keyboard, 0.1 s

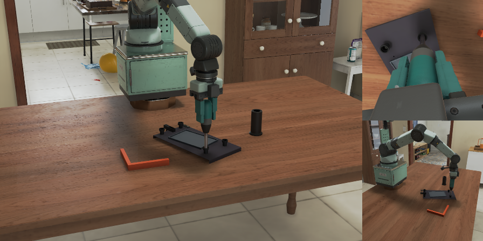R 74 546 1488, 0 100 0, -82 0 -58, 37. Camera 685, 0 35 94, 100 1 0

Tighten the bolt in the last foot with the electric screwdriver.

> d1 r7 s1 x37
